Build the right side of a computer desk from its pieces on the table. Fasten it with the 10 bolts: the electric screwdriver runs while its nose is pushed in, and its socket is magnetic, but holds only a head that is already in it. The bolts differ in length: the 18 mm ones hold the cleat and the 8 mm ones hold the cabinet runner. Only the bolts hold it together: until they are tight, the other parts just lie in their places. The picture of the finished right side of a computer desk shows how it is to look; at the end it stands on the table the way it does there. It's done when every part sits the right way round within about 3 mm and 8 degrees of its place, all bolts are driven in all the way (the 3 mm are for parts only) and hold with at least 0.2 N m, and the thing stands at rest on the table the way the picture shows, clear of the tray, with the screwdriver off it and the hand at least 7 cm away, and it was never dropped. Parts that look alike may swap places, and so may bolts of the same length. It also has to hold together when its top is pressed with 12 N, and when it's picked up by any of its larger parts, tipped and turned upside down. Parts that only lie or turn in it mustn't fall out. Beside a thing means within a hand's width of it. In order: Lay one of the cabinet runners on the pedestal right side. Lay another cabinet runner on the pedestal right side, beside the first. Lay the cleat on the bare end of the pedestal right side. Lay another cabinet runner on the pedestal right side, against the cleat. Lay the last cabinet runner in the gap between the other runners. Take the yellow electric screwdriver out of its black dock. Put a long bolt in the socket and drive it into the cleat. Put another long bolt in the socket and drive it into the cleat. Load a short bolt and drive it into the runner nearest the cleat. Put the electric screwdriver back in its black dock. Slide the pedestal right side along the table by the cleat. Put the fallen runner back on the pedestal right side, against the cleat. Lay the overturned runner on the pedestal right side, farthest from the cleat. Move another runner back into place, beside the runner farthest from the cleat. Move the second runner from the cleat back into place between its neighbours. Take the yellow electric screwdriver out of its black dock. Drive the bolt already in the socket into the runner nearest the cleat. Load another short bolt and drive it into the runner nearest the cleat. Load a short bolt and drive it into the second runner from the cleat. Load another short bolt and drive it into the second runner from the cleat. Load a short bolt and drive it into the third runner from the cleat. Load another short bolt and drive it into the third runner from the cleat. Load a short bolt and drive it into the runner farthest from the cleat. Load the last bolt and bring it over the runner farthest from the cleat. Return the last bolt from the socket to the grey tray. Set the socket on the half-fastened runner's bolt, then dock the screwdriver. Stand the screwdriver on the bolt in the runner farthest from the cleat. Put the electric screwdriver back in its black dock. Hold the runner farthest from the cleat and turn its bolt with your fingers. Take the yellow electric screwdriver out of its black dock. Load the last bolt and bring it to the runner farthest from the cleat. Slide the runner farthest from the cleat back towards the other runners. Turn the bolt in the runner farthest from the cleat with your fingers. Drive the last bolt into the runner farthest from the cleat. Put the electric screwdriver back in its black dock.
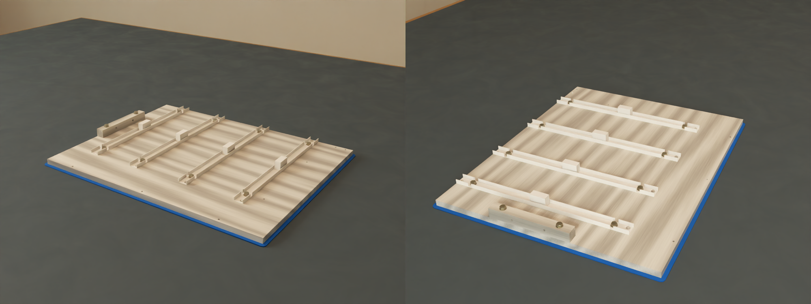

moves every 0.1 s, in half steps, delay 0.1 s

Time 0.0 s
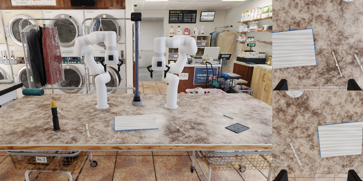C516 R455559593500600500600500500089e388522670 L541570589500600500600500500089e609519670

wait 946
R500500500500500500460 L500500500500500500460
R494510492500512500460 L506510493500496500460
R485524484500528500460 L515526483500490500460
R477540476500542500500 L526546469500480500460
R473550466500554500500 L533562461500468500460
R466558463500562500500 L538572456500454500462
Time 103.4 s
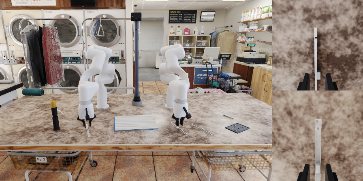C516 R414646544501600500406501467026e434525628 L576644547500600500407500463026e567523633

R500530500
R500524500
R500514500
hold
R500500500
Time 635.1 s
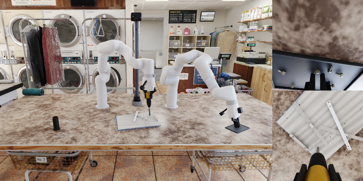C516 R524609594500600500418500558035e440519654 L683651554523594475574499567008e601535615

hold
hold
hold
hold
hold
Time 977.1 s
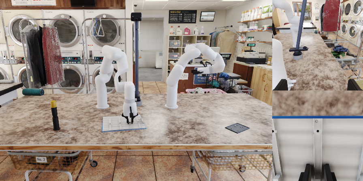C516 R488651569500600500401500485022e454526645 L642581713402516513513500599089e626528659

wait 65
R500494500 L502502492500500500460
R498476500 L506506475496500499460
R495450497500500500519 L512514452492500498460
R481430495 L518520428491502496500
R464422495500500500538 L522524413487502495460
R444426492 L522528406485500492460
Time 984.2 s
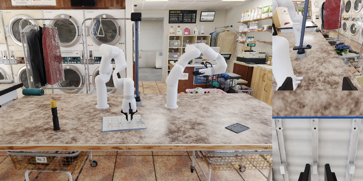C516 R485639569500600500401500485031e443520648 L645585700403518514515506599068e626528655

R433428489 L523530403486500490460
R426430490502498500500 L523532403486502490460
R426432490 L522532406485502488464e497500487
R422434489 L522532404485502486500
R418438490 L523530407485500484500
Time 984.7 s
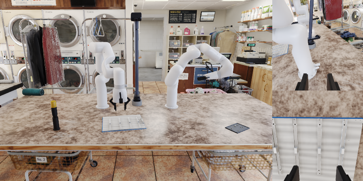C516 R468622566501600500401501484060e424516652 L651593677405527513518517597027e625528651

R417438487 L523536407484502483500
R415440485e433504520 L522538404482502481500
R415444487 L522538406485502480500
R410446488 L525536407485502478500
R412450488 L526538405484504475500
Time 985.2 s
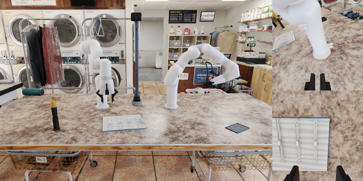C516 R446606563501600500401501484060e405516658 L657602651411544510524527593008e623528646

R411454486 L526538404482504473500
R409462485500498502500 L523538407484504473500
R405466484e477506511 L525540407485504471500e485494494
R401470485 L524542403483506469500
R406476487 L525540409483506469500
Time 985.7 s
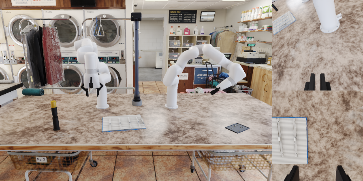C516 R420594560500600500401500483060e396518663 L663613625423564507536534587008e620528642

R403480486 L526542405484506467500
R412488488e495502495 L527542410486506466500
R426492490500498500500 L525542407485508463500
R438496493 L526544405485508461500
R446498493 L526546405486508459500
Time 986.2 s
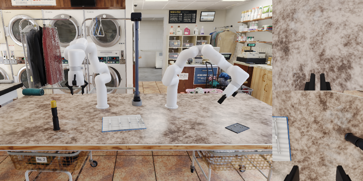C516 R396590557501600500402501482060e394519663 L670624600446584501551533579008e616527638

R440502491 L525544409486508459500
R425506487e503500480 L527544410486508457500
R406512489 L528546406487508453500
R404518488e482508475 L526548412489508454500
R411520486 L527544418489508454500
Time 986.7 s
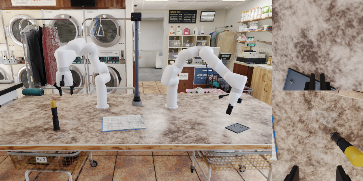C516 R377591554501600500402501482060e395519659 L677636574479598492567520571008e611528632

R419526488 L522540423490508458500
R438524491 L520530439492506465500
R456518493500498502500 L515522456494504474500
R472510497 L509514473496502483500
R490504498
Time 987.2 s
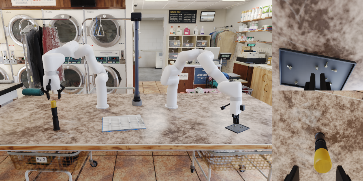C516 R357597551501600500402501482060e385524654 L681646555510598486575502566008e608532623

L502502499
hold
R500500500
hold
L500500500
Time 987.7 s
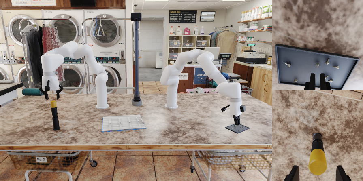C516 R356597551500600500402500481060e384524654 L682646554514598485575499566008e608533621

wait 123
R500504500
R500520500
R500536502
R500540502
R500532500
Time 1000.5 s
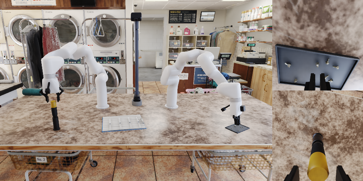C516 R356603551500600500402500481060e383525653 L682646554514598485575499566008e608533621

R501528502
R498522500
R500520500
R500520500
R500518500
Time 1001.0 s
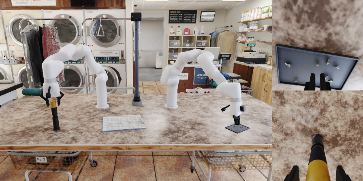C516 R356609551500600500402500481060e381526653 L682646554514598485575499566008e608533621

R500516500
R502510500
R500506500
hold
R500502498
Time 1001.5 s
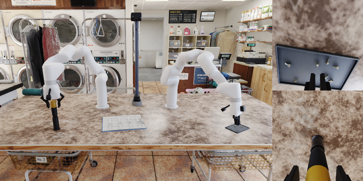C516 R356612551500600500402500481060e380527653 L682646554514598485575499566008e608533621

R500502500500500500460
R500500500500500500460
R500500500500500500460
R500500500500500500460
R500500500500500500460
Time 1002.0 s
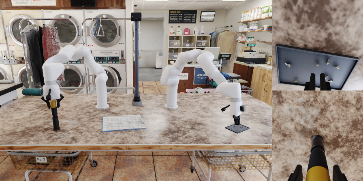C516 R356613551500600500402500481045e380527653 L682646554514598485575499566008e608533621

R500500500500500500460
hold
hold
hold
hold
hold
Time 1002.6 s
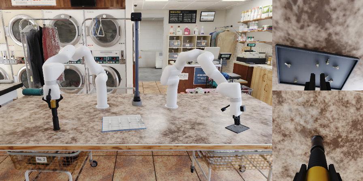C516 R356613551500600500402500481036e380527653 L682646554514598485575499566008e608533621

hold
hold
hold
hold
hold
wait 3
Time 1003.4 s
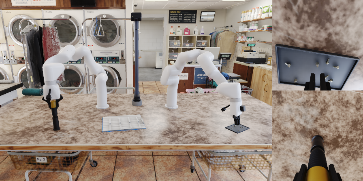C516 R356613551500600500402500481036e380527653 L682646554514598485575499566008e608533621

hold
hold
hold
hold
hold
hold
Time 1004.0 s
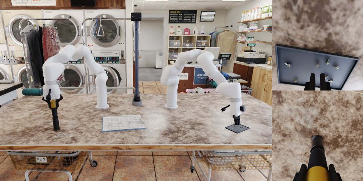C516 R356613551500600500402500481036e380527653 L682646554514598485575499566008e608533621

hold
hold
hold
hold
hold
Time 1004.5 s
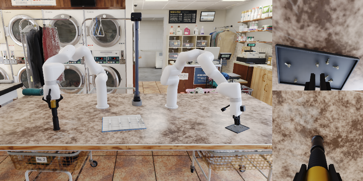C516 R356613551500600500402500481036e380527653 L682646554514598485575499566008e608533621

hold
hold
hold
hold
hold
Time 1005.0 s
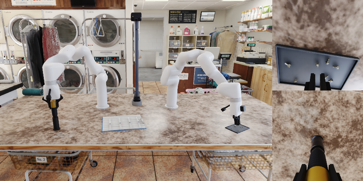C516 R356613551500600500402500481036e380527653 L682646554514598485575499566008e608533621

hold
hold
hold
hold
hold
hold
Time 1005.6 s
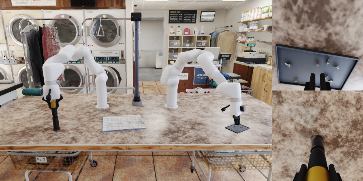C516 R356613551500600500402500481036e380527653 L682646554514598485575499566008e608533621

hold
hold
hold
hold
hold
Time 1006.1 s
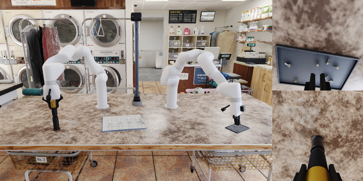C516 R356613551500600500402500481036e380527653 L682646554514598485575499566008e608533621

hold
hold
hold
hold
hold
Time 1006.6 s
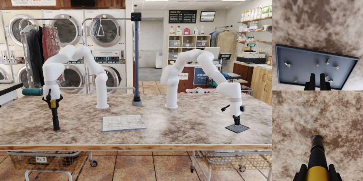C516 R356613551500600500402500481036e380527653 L682646554514598485575499566008e608533621

L500502500
L500508500497500497500
L500516500493498494500
L500518502491496494500
L500514500493498494500
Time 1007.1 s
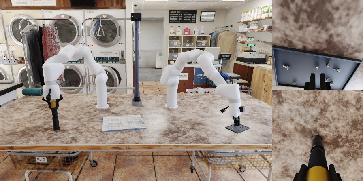C516 R356613551500600500402500481036e380527653 L683649554517597482575500567008e608533621

L500512500497498497500e496504491
L500510500
L500508500e494506490
R500500500 L502504500
hold
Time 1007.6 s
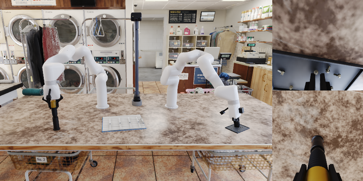C516 R356613551500600500402500481036e380527653 L682651554519596480574500567008e607534619

L500502500
hold
L500502502500500500495
hold
hold
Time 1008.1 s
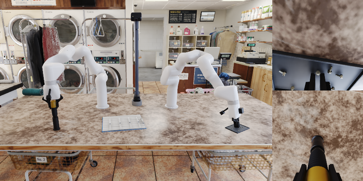C516 R356613551500600500402500481036e380527653 L682651554519596480574500567007e607534619

hold
hold
hold
hold
hold
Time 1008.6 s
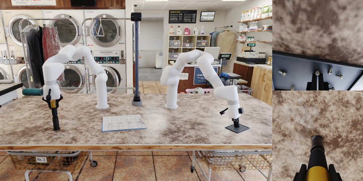C516 R356613551500600500402500481036e380527653 L682651554519596480574500567002e607534619

hold
hold
hold
hold
hold
hold
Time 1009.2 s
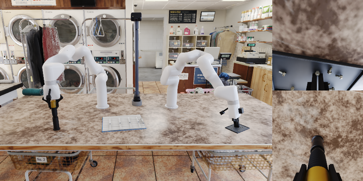C516 R356613551500600500402500481036e380527653 L682651554519596480574500567002e607534619

hold
hold
hold
hold
hold
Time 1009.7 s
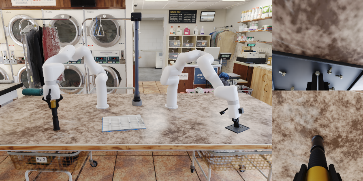C516 R356613551500600500402500481036e380527653 L682651554519596480574500567002e607534619

hold
hold
hold
hold
hold
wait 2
